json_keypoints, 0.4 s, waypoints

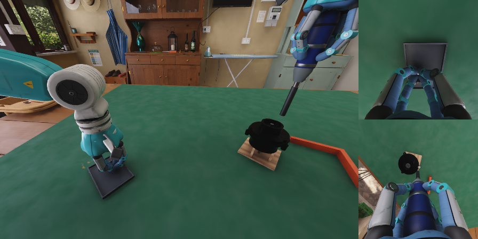R 481 -287 277, -1 -1 -100, 26 -97 0, 28, tips 0 -21 122, 21 0 122, 0 20 123, -21 0 122. L 393 177 19, 0 0 -100, -100 -1 0, 3, tips 0 7 124, 9 0 123, 0 -10 123, -9 0 123. Base. Head 0 32. Camera 167 0 302, 85 0 -53, 0 -100 0
{"right": {"points": [482.5, -286.0, 396.6, 475.0, -263.6, 276.5, 487.2, -309.7, 276.6], "thumb": [0.0, -20.6, 122.1], "index": [21.0, 0.0, 122.2], "middle": [0.0, 20.5, 122.7], "ring": [-20.5, 0.0, 121.6]}, "left": {"points": [393.1, 177.2, 138.8, 381.5, 177.1, 18.8, 404.9, 177.3, 18.9], "thumb": [0.0, 7.1, 123.6], "index": [8.6, 0.0, 122.8], "middle": [0.0, -9.7, 123.4], "ring": [-8.9, 0.0, 123.3]}, "base": [0.0, 0.0, 0.000], "head": [0.003, 0.552]}

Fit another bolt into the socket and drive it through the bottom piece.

{"right": {"points": [481.3, -286.9, 397.0, 477.0, -270.5, 277.1, 485.5, -302.8, 277.0], "thumb": [1.0, 6.5, 105.0], "index": [-20.9, 6.0, 89.1], "middle": [2.0, -23.2, 82.9], "ring": [18.5, 6.0, 88.0]}, "left": {"points": [383.1, 173.1, 136.8, 375.0, 167.5, 16.8, 391.4, 178.9, 16.9], "thumb": [0.0, 2.5, 121.2], "index": [3.6, 0.0, 120.8], "middle": [0.0, -2.6, 119.9], "ring": [-0.7, 0.0, 119.8]}, "base": [0.2, 0.0, 0.000], "head": [-0.001, 0.556]}
